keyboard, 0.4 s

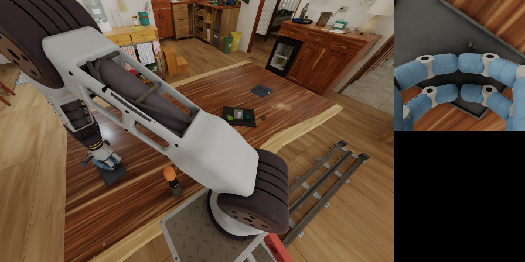R -431 615 290, -1 99 -14, -97 2 22, 0, tips 19 -8 130, 18 6 130, -18 8 131, -18 -9 131. Base. Head -34 50. Camera 1383, 0 77 64, 100 0 0

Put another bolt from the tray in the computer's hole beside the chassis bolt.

> f1 thumb 0 -1 0 index 0 2 0 middle 0 2 1 ring 0 -1 0
